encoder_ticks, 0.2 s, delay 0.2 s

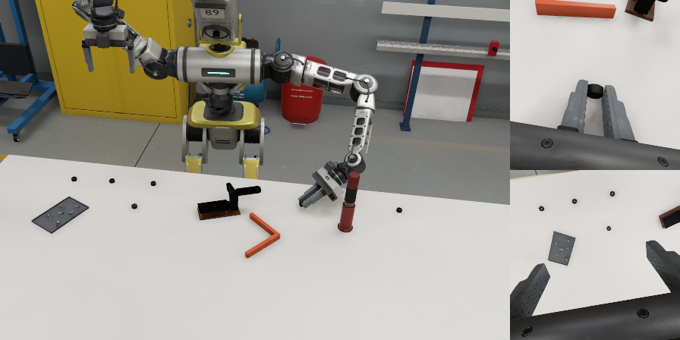R joints -16 139 45 84 -42 109 -151, 366 -287 447, 0 0 -100, 0 100 0, 110. L joints 60 78 -91 91 -24 44 -101, 435 304 25, 34 -77 -53, -92 -40 0, 18. Torso joints 331. Base. Camera 1684 150 1055, -81 -1 -59, -3 100 2
1870,3634,2559,3001,1566,3290,332,110,2728,2936,1017,3081,1773,2544,897,18,331,0,0,2048

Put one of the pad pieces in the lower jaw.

1869,3635,2559,3001,1566,3290,332,110,2887,2962,1022,3179,1532,2621,1317,9,331,0,0,2048
